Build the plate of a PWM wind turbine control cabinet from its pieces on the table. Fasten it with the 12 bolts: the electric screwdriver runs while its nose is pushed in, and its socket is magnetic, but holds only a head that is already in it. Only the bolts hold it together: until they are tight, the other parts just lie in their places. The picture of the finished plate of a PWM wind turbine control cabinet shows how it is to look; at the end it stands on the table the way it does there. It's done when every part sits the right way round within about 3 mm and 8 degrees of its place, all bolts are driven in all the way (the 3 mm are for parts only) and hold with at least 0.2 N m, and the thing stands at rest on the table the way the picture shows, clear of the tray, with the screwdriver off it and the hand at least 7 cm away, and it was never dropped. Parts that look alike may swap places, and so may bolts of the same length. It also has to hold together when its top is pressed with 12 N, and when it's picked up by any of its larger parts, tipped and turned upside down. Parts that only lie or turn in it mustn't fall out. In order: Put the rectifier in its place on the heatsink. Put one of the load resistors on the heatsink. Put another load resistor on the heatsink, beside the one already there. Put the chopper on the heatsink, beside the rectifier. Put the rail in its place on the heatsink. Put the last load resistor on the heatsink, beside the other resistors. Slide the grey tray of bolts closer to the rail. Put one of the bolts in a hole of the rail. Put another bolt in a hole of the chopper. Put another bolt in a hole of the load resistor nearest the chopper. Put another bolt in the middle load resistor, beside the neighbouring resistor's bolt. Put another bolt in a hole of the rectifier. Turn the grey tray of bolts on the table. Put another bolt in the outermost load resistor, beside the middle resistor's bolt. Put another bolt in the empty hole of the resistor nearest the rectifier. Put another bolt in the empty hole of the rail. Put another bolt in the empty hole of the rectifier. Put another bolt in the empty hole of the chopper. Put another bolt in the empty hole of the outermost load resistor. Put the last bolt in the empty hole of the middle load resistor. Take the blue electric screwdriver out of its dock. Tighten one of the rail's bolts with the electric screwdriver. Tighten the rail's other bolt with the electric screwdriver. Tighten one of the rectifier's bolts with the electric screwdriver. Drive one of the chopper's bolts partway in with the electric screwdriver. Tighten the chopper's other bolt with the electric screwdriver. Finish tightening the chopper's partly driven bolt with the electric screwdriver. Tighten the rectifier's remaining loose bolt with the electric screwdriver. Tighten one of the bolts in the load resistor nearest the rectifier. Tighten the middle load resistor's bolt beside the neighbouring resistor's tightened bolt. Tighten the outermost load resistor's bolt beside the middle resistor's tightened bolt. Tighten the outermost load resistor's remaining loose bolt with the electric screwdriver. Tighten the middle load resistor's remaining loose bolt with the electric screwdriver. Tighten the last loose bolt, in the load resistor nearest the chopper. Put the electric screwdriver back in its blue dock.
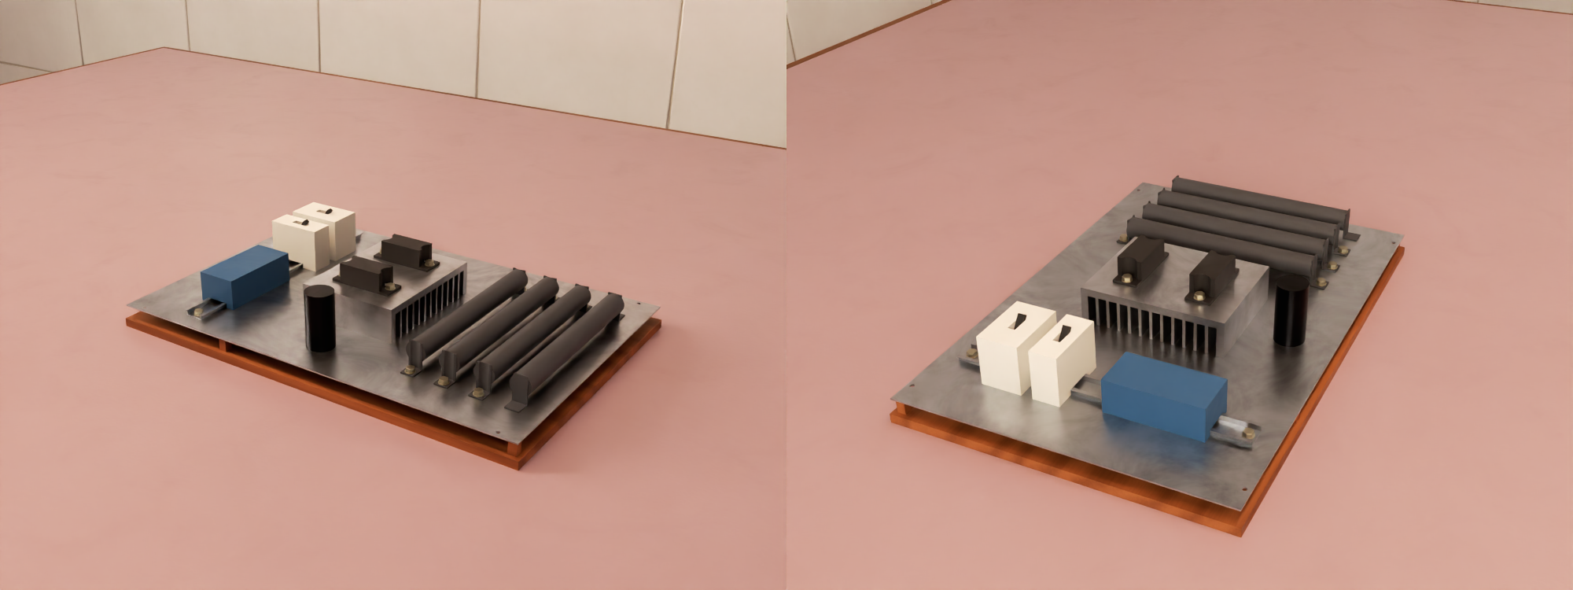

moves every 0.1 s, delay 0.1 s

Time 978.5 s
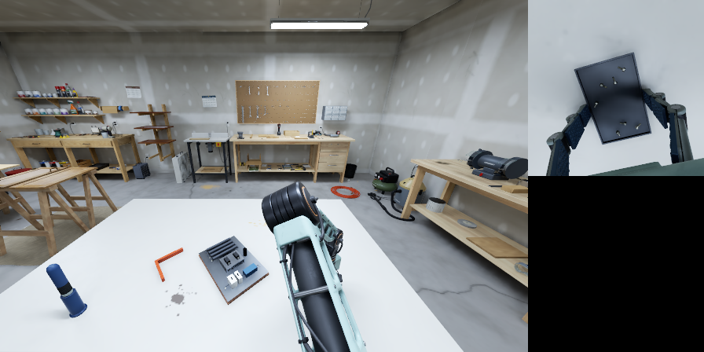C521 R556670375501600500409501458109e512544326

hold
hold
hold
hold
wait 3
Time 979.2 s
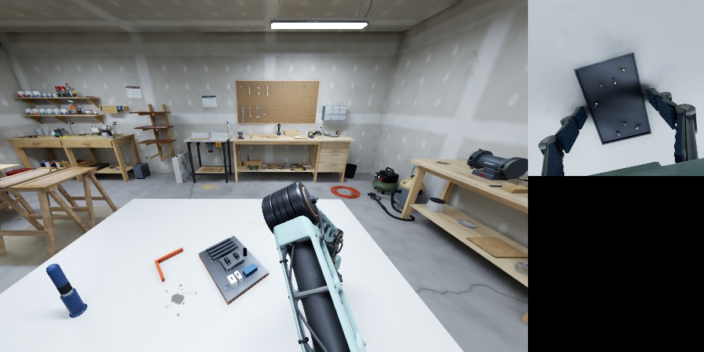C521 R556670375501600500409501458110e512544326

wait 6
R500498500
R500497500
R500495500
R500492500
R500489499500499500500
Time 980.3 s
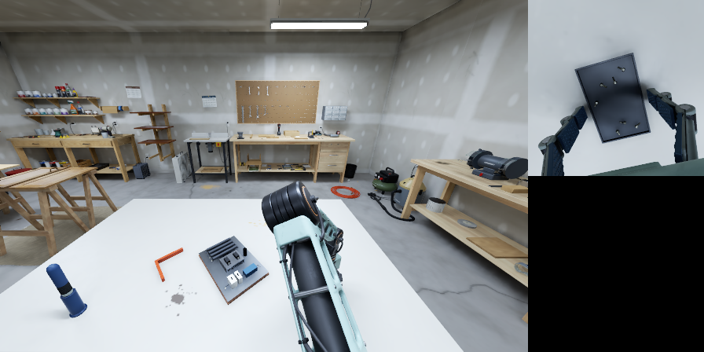C521 R556668375501600500409501458110e512542325

R500487499501498502460
R501485499502497505460
R503483498503496507460
R503481498505494510460
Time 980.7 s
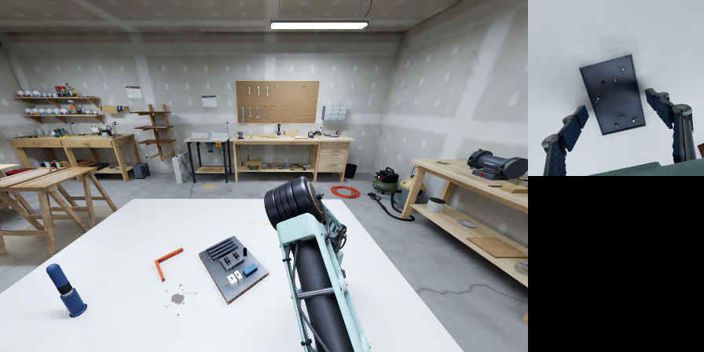C521 R557663375498600502411499455098e515539322

R503479497507492513460
R505479497508491514460
R504480496508491514500
R504483496509491514500e530493493
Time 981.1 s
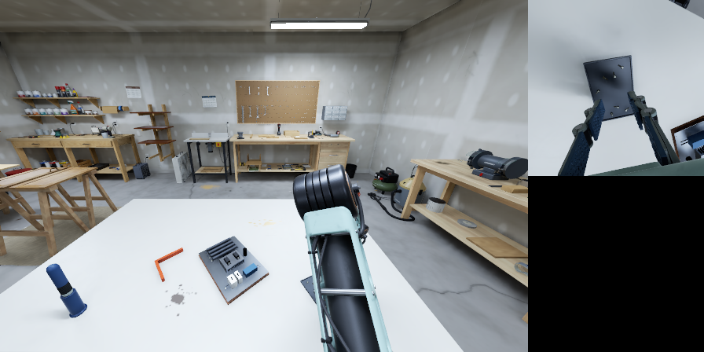C521 R558654373480597510417488445039e528531318

R504486496509491514500
R504491497510491514500
R505495497510492513500
R505499496510493513500
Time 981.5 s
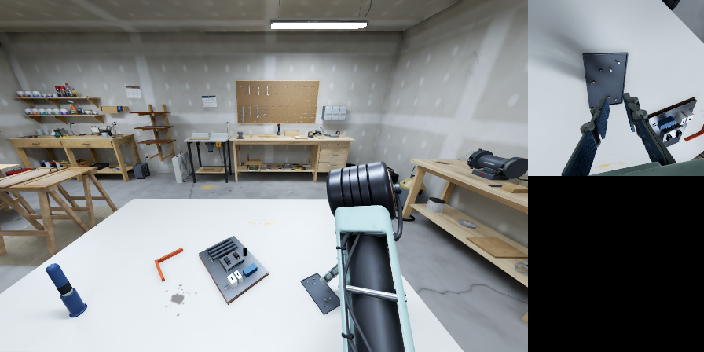C521 R560648372458589519429481432028e541529316

R504500496511493513500
R505501496512493513500
R505502496512493513500
R505504497513493512500
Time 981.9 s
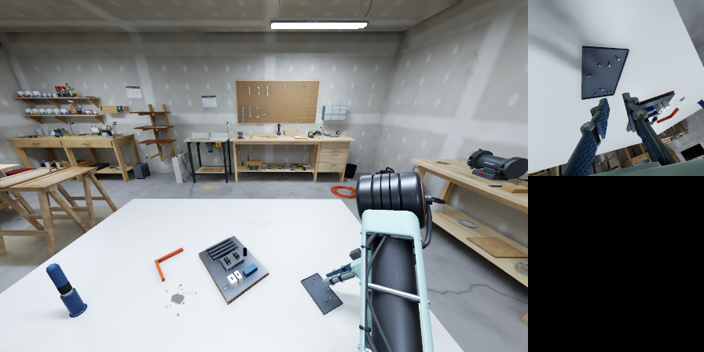C521 R562648370439575527442480421028e555534317

R505505497513494512500
R505509496513495512500
R505513496513495512500
R504517496513496511500
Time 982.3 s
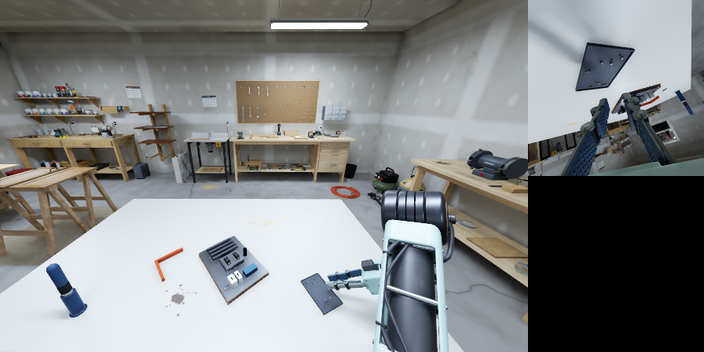C521 R565651368422554533454488412028e573547320

R504520496513496511500
R504520497511497509500
R503518497509498507500
R501512498505499504500
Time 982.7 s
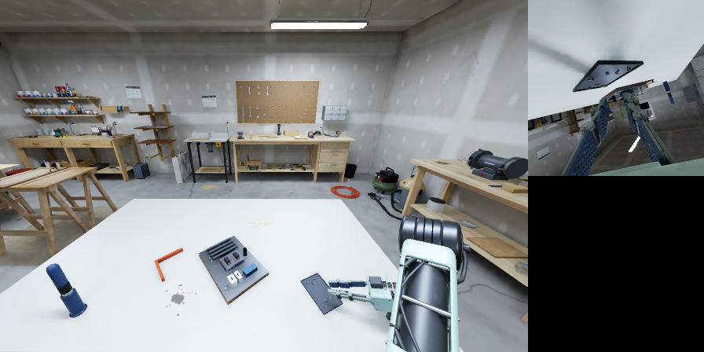C521 R567659366414536536460496408028e584560321

R501508499502500502500
R500504500
hold
hold
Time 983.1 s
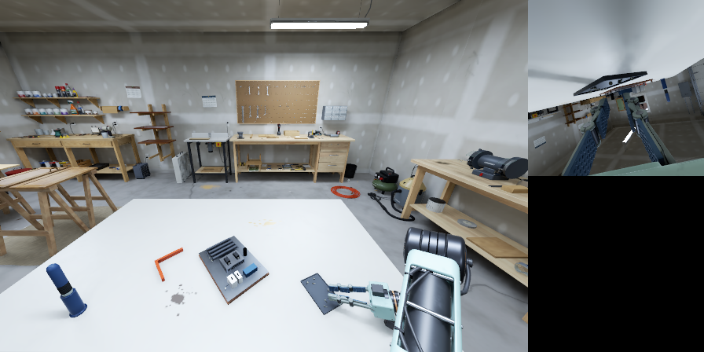C521 R567663366412530537461499408028e588567321

hold
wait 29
R500500500500500500491
R500502500
R500504500501499500483
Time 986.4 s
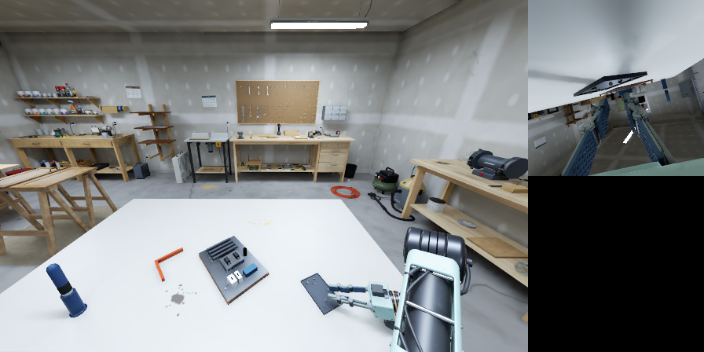C521 R567663366412531537461499408028e587567321

R500506500
R500508500
R500509500
R500508500e498507504
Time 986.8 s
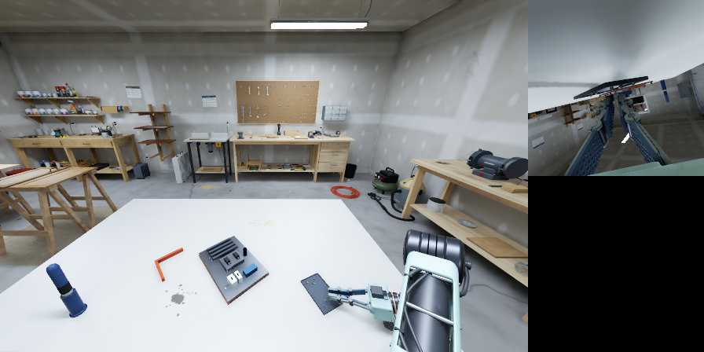C521 R567665366412530536462500408011e588569322

R500508500
R500508500
R500505500
R500503500
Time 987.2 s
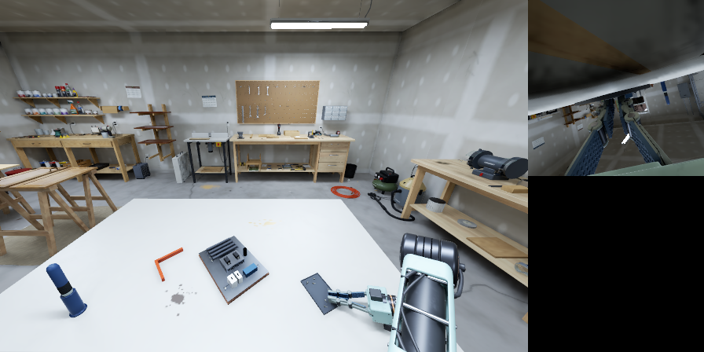C521 R567669366412530536462500408011e588573323

hold
hold
R500502501499500499500
hold
